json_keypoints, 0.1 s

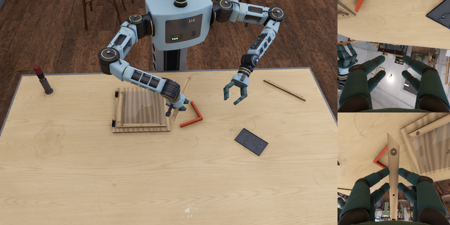R 447 -135 942, -28 29 -91, -66 -75 -4, 14, tips 19 -15 130, 19 15 131, -19 15 130, -19 -15 131. L 509 118 964, 63 -67 -40, 65 74 -21, 36, tips 19 26 131, 19 -26 131, -19 -26 131, -19 26 131. Base. Camera 1198 -435 1995, -56 19 -81, 31 95 1
{"right": {"points": [480.9, -170.3, 1051.3, 458.4, -122.4, 942.3, 435.8, -147.9, 941.1], "thumb": [18.9, -15.1, 130.3], "index": [18.6, 15.2, 130.9], "middle": [-18.6, 14.9, 130.4], "ring": [-18.6, -15.4, 130.9]}, "left": {"points": [433.1, 198.3, 1011.9, 526.8, 138.9, 958.5, 491.0, 98.0, 970.0], "thumb": [18.6, 25.8, 131.1], "index": [18.6, -25.9, 131.3], "middle": [-18.6, -26.3, 130.8], "ring": [-18.6, 26.5, 130.7]}, "base": [0.0, 0.0, 0.000]}

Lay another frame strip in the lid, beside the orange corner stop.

{"right": {"points": [457.4, -163.6, 1029.3, 434.2, -132.8, 915.3, 422.9, -149.3, 914.9], "thumb": [18.8, 0.2, 123.4], "index": [18.6, -10.2, 118.2], "middle": [-18.6, -9.0, 117.6], "ring": [-18.6, 10.2, 118.1]}, "left": {"points": [432.7, 203.8, 1027.7, 527.3, 158.8, 963.0, 499.6, 112.8, 978.5], "thumb": [18.6, 25.7, 131.2], "index": [18.6, -26.2, 131.4], "middle": [-18.6, -26.2, 130.8], "ring": [-18.6, 26.5, 130.6]}, "base": [0.0, 0.1, 0.000]}
